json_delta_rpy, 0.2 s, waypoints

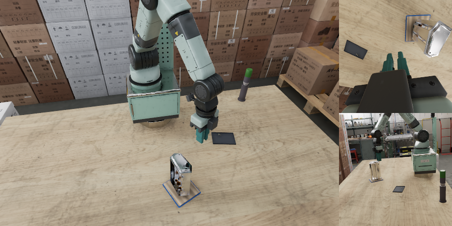R 400 141 221, 1 0 -100, 53 -85 1, 14. Camera 904 -67 800, -75 13 -65, 18 98 -1

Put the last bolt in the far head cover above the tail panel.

{"arm": {"position": {"x": -32.6, "y": 38.5, "z": 0.0}, "rotation": {"roll": 0.2, "pitch": 0.5, "yaw": 5.5}}}
